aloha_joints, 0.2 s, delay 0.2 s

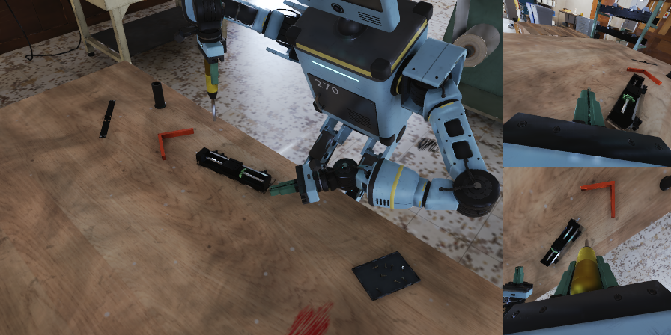R joints 150 55 -95 113 -66 101 84, 436 -262 296, 0 0 -100, -41 -91 0, 35. L joints 93 52 -93 126 -12 -32 -100, 510 68 91, 68 -67 -30, -70 -71 0, 2. Torso joints 357. Base. Camera 1092 535 879, -53 -50 -68, -70 72 1
[1.615, 0.903, -1.619, 2.193, -0.201, -0.556, -1.742, 0.02, 2.623, 0.958, -1.651, 1.976, -1.160, 1.767, 1.464, 0.32, 0.357, 0.000, 0.000, 0.000]

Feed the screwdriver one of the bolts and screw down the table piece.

[1.619, 0.904, -1.620, 2.196, -0.197, -0.558, -1.744, 0.00, 2.580, 0.707, -1.623, 1.879, -1.152, 1.700, 1.394, 0.23, 0.355, 0.000, 0.000, 0.000]
